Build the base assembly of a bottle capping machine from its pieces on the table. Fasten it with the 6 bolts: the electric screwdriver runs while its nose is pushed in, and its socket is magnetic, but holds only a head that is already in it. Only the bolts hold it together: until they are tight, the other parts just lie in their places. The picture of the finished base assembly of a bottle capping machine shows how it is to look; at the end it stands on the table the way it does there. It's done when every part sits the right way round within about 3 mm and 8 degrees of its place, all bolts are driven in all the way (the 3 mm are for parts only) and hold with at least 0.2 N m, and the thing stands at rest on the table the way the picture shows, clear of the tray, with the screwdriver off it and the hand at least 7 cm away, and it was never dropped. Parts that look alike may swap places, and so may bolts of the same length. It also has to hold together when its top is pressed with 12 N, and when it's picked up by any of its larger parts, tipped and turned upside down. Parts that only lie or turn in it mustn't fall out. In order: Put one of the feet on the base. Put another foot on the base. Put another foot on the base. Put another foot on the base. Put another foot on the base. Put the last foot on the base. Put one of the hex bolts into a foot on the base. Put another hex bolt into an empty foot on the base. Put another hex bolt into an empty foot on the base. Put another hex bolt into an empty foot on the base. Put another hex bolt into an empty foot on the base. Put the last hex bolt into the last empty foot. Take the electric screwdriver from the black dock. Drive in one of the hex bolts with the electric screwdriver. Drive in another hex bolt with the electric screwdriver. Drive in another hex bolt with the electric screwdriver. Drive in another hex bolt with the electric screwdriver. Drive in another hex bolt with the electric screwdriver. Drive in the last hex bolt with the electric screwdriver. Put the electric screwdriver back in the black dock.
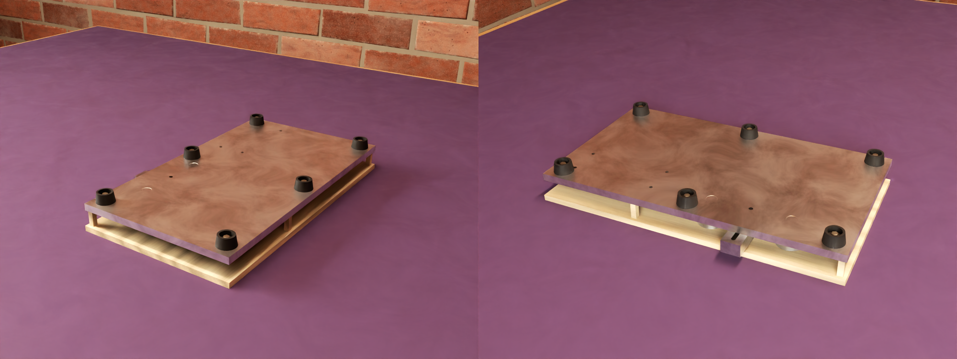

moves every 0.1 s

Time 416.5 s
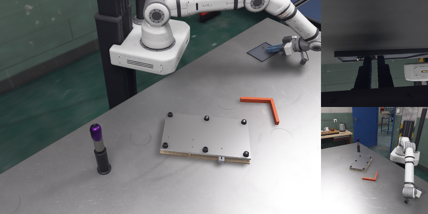C546 R638725573425548545447496415009e597644546

hold
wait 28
R500498500
R500496501
R498489499499499499500
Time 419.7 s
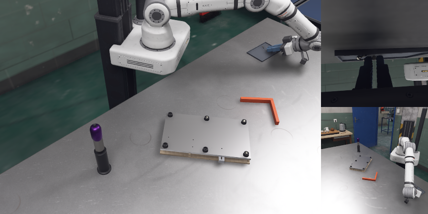C546 R638725573425548545447496415006e597644546

R493481495499498498500
R487473488498495496500
R479470480496492495500
R471470473495489493500
